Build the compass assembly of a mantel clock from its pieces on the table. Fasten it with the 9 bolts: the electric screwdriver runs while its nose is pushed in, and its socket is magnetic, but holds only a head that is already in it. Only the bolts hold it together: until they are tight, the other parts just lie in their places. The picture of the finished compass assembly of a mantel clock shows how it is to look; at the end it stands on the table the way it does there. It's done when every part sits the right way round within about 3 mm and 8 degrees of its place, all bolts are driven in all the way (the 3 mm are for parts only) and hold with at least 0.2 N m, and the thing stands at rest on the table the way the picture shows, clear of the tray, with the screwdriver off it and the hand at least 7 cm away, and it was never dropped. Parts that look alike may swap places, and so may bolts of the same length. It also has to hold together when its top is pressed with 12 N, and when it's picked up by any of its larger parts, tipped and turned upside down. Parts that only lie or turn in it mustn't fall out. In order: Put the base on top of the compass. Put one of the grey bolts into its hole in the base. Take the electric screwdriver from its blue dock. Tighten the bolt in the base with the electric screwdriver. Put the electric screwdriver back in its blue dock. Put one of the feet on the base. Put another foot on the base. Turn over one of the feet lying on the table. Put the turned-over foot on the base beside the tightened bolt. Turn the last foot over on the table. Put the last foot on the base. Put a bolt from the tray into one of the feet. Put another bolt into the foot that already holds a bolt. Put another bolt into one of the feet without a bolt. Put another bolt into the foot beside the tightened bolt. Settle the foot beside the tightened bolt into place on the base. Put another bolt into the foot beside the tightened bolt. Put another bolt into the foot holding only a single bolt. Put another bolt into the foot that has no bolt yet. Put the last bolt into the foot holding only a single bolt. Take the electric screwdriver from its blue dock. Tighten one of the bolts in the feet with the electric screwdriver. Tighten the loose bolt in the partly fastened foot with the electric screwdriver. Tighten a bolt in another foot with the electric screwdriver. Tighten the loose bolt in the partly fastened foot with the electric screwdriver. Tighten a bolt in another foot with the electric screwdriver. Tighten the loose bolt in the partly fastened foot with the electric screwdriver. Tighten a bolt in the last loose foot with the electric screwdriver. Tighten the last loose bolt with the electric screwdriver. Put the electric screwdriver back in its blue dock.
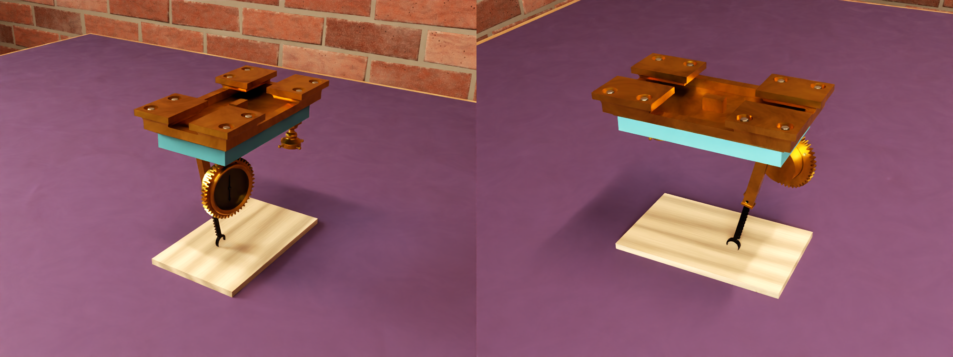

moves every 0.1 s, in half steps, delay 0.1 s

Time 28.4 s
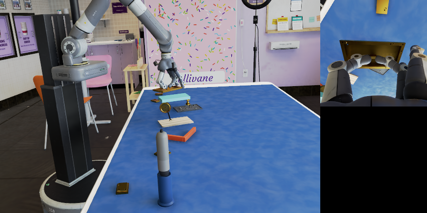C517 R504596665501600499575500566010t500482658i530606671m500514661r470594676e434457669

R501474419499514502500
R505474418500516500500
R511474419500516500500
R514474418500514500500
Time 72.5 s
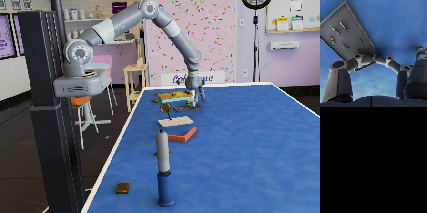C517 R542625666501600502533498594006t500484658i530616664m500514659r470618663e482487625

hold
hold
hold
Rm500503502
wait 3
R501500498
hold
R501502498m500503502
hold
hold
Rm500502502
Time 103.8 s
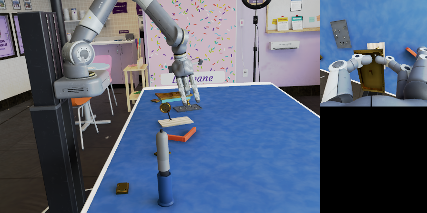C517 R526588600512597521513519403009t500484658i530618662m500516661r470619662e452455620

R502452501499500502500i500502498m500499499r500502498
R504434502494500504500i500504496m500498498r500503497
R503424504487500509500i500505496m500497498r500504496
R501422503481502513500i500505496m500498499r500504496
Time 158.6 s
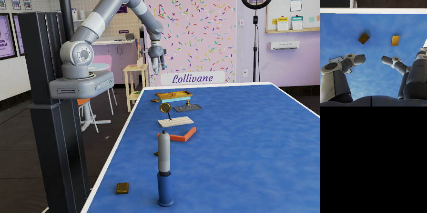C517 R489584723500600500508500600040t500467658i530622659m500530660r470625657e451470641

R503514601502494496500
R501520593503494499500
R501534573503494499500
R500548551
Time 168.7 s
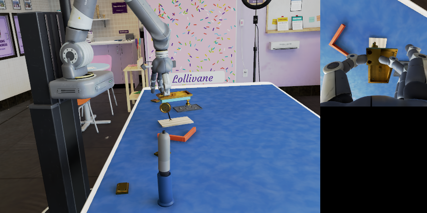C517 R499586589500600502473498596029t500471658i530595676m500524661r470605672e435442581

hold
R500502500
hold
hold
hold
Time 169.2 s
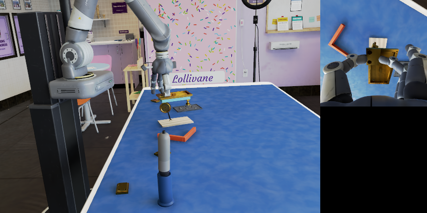C517 R499587589500600502473499596029t500471658i530595676m500524661r470605672e436442581

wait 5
Rt500505498m500493497r500502499
R500500500502500501500t500501499m500498499r500501500
R500500500505500503500t500499500m500501500
R500498500508500502500t500497500m500503500
R500496500508500502500t500496500m500504500
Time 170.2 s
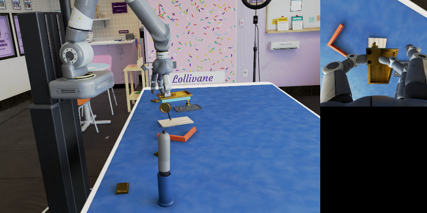C517 R499587589499600505473495596031t500470658i530595676m500524661r470605673e436443580

R500496500505500503500t500497500
Rt500499500i500514492m500503500r500509494
Rt500501500i500517491m500501500r500510493
Ri500517490r500516488
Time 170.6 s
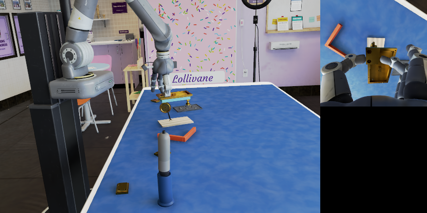C517 R499586590498600507473492596036t500468658i530608670m500528661r470611668e436443579

Ri500516489r500511491
Rt500501500i500513490r500508494
Ri500511491r500505496
Rr500505496
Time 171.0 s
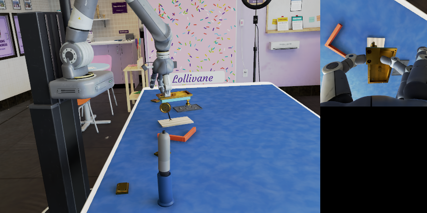C517 R499586590498600507473492596035t500469658i530622660m500528661r470618663e436443579

Rr500505496
Rr500505495
hold
Rr500504496
hold
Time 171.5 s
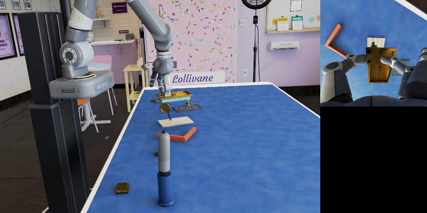C517 R499586589498600507473492596035t500469658i530624657m500528661r470621660e436443579

hold
hold
Rr500505496
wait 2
Rr500501499
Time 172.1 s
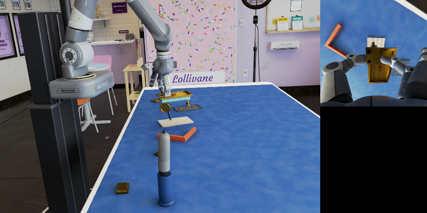C517 R499586590498600507473492596035t500469658i530624657m500528661r470625656e436443579

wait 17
R500498500
R500488500
R501474498
R499456497
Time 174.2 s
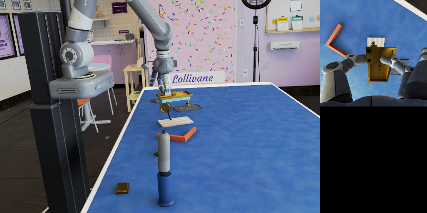C517 R499582589498600507473493596035t500469658i530624657m500528661r470625656e434442579

R500442500
R499438506500502500500
R498450519500506500500
R494480546500514500500
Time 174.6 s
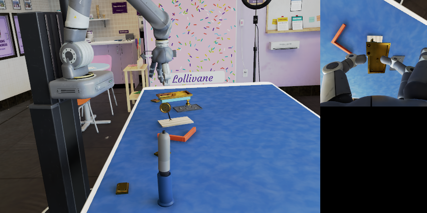C517 R499571591499600507475493597035t500469658i530624657m500528661r470625656e424439582

R490510573499520502500
R488528592497524501500
R485538597498526499500
R485540599500526500500
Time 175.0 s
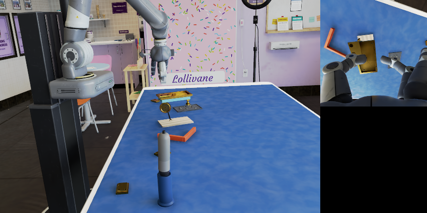C517 R496576610500600506493494600035t500469658i530624657m500528661r470625656e427440586

R487540598500526500500t500499500m500501500
R491542600501526498500
R490542601501526498500e541518544
R487540602500526500500
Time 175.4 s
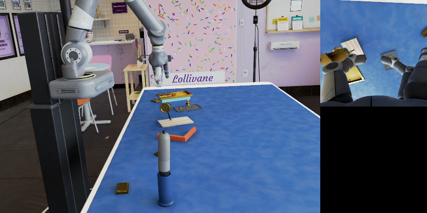C517 R493585632501600505514495599037t500469658i530624657m500529661r470625656e437443593

R485540603500526500500m500501499
R486542600500528500500
R489542594501528498500
R491540591501526498500
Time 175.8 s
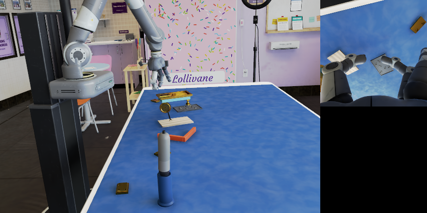C517 R490595654501600503535497594038t500469658i530624657m500530660r470625656e446449607

R490538588500526500500t500499500
R486538591500526500500
R484536596498526499500
R487536598498526499500
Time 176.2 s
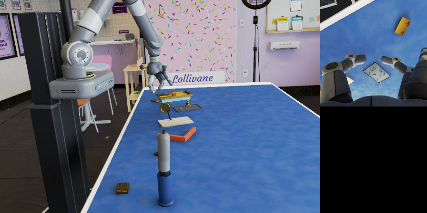C517 R488603674501600501553498585038t500468658i530624657m500530660r470625656e450458623

R490536597501526498500m500501500
R491538595503526499500
R489540590500524500500
R490544568500520500500
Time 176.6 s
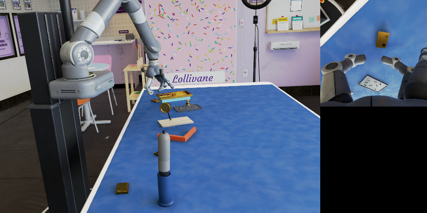C517 R485612695501600500569500572039t500468658i530624657m500531660r470625656e450469640

R493544543503512499500
R497534521503506499500
R501524507
R502514501
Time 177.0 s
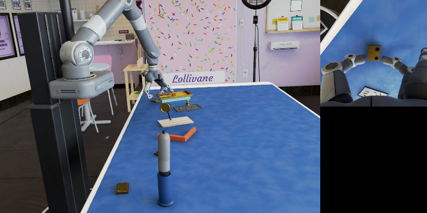C517 R484620702501600500574499568039t500468658i530624657m500531660r470625656e451476647

hold
hold
hold
hold
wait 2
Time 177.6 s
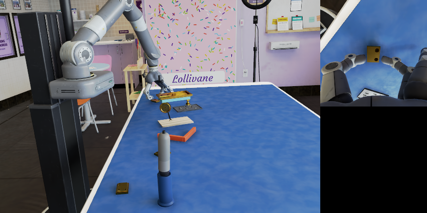C517 R484620702501600500573499568039t500468658i530624657m500531660r470625656e451476647

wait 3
R500504500
R500510500
R502514501
R504516502
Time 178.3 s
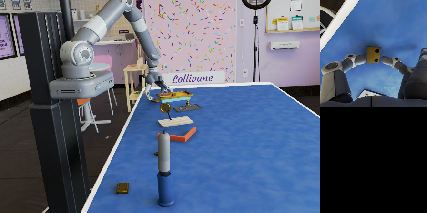C517 R484622702501600500573499568039t500468658i530624657m500531660r470625656e452477647

R502512501
hold
hold
hold
hold
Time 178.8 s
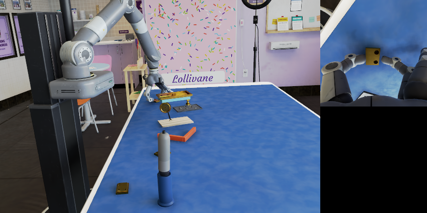C517 R485624702501600500573499568039t500468658i530624657m500531660r470625656e452478648

R500500500
R500502500
R500504500
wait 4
Rt500505500m500495500
hold
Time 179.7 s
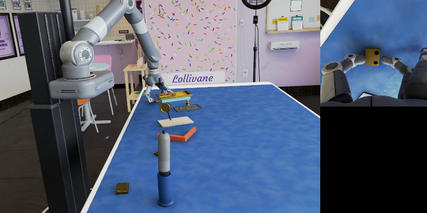C517 R485624702501600500573499568039t500468658i530624657m500531660r470625656e453479648

Rt500502500
Rt500499500m500495500
Rm500499500
Rt500501499i500498502m500497499r500498502
R499500497t500503498i500494505m500496498r500495504
Rt500504498i500493506m500495498r500494505
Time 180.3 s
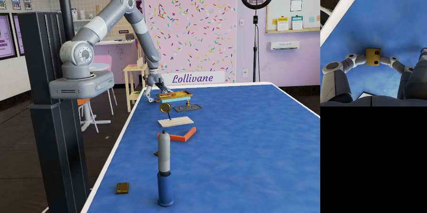C517 R485624702501600500573499568031t500470658i530624658m500525660r470625657e453478648

Rt500503499i500493506r500494505
Rt500503499i500493505r500492506
Rt500504499i500494505m500494498r500492506
Ri500495504m500493498r500492506
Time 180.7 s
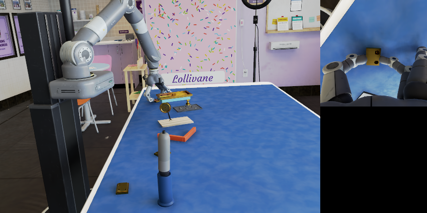C517 R485624702501600500573499568030t500471657i530615665m500524659r470616664e452478648

Rt500505498i500494504m500492497r500492505
Ri500498501m500491497r500493505
R500500500t500506498i500499501m500490496r500493504
R500498500i500495503r500493504
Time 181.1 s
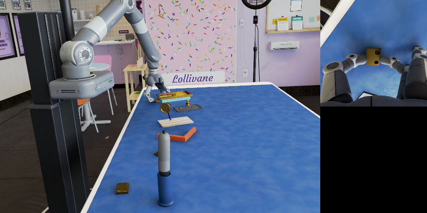C517 R485624702501600500573499568030t500471657i530610669m500524660r470608670e452478648

R500494500r500494503
R500490500i500495503r500493504
R502474490500496500500i500496502r500493504
R508454477500492500500i500496502r500494503
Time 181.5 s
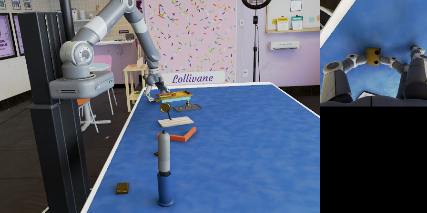C517 R485623702501600500573499568029t500471658i530605672m500524660r470602673e452476647

R519446454500484500500i500496502
R531452429500476500500i500496502
R536458413499472502500i500496502r500497501
R535458411499470502500i500496502
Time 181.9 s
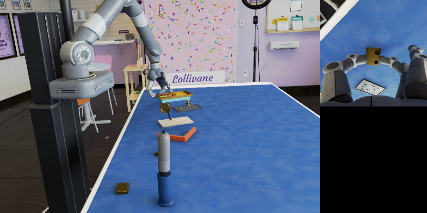C517 R490612689502600501562498578029t500471658i530601674m500524660r470597676e454467634

R536458413500470500500i500497501
R535458415498470499500i500497501
R538458414497470501500
R540456415499470502500i500498501
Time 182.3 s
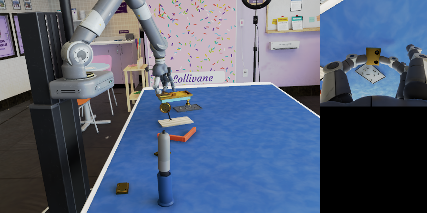C517 R498603670502600501542498591029t500471658i530596676m500524660r470594676e455459618

R538456414499470502500
R535456411497470501500
R534458410497472501500
R538456410500472500500
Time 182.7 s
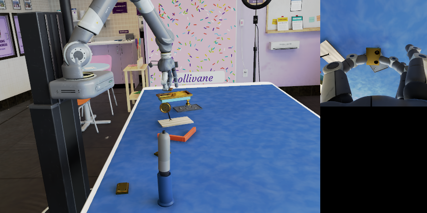C517 R506593651501600501520499598029t500471658i530595676m500524660r470594676e454453603

R538456410500470500500
R533458411497470501500
R532460413497470501500
R536462413500470500500
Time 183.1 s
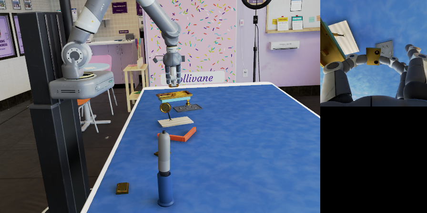C517 R514584631501600501497499600029t500471658i530595676m500524660r470594676e450449591

R536468419500472500500t500507497
R533472429498476499500
R524488449498484499500
R514508469500490500500e509506495
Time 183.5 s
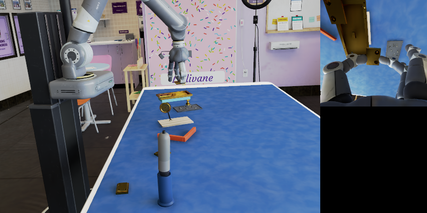C517 R522577614502600502477499597029t500471658i530595676m500524660r470594676e449448584

R508524484499494502500
R504532495
R501532498
R499526497
